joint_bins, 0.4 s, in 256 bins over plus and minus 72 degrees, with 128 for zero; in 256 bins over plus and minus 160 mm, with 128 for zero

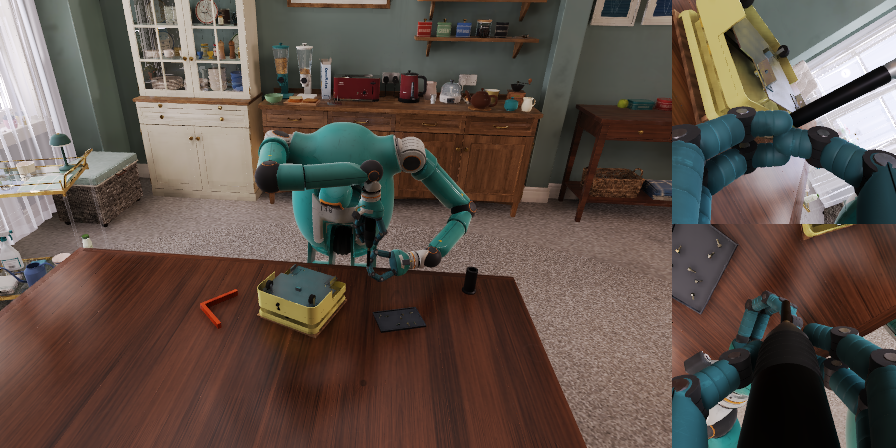R joints 101 17 -71 102 -86 89 50, 292 115 223, -4 4 -100, -57 -82 -1, 22, tips 0 -20 145, 12 21 147, -12 18 146. L joints -8 46 -22 118 -48 38 -137, 291 107 111, 34 -94 -3, -53 -22 82, 0, tips 0 2 128, 12 -3 130, -12 -3 129. Torso joints 481. Base. Camera 1555 115 922, -89 -8 -46, -9 100 1

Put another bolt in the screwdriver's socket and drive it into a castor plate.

127 126 129 126 129 132 59 15 128 128 128 128 128 128 128 128 128 128 128 128 128 128 128 128 0 128 134 132 128 122 131 128 124 131 128 128 128 128
